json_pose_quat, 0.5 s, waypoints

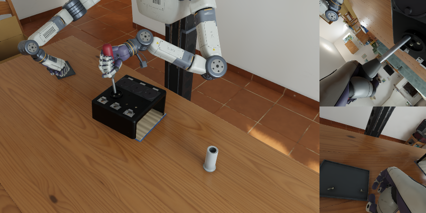R 560 -261 787, -4 -18 -98, -81 58 -7, 4, tips 17 33 107, 18 60 108, 7 43 74, -10 40 66, -21 39 60. L 596 200 1028, 86 50 -7, -48 86 20, 0, tips 36 -65 102, 20 -35 73, 5 -33 72, -8 -27 67, -21 -28 66. Base. Camera 1078 919 1611, -55 -50 -66, -67 74 0
{"right": {"position": [0.560, -0.261, 0.787], "rotation": [0.060, 0.453, -0.887, 0.071], "gripper": 0.004, "thumb": [0.017, 0.033, 0.107], "index": [0.018, 0.060, 0.108], "middle": [0.007, 0.043, 0.074], "ring": [-0.010, 0.040, 0.066], "little": [-0.021, 0.039, 0.060]}, "left": {"position": [0.596, 0.200, 1.028], "rotation": [0.639, -0.117, 0.721, 0.242], "gripper": 0.000, "thumb": [0.036, -0.065, 0.102], "index": [0.020, -0.035, 0.073], "middle": [0.005, -0.033, 0.072], "ring": [-0.008, -0.027, 0.067], "little": [-0.021, -0.028, 0.066]}, "base": [0.000, 0.000, 0.000]}

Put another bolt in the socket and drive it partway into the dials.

{"right": {"position": [0.561, -0.261, 0.787], "middle": [0.007, 0.044, 0.074]}, "left": {"position": [0.595, 0.199, 1.031], "rotation": [0.640, -0.118, 0.720, 0.242], "thumb": [0.034, -0.074, 0.096], "index": [0.021, -0.042, 0.053], "middle": [0.005, -0.045, 0.058], "ring": [-0.010, -0.044, 0.054], "little": [-0.022, -0.041, 0.045]}}
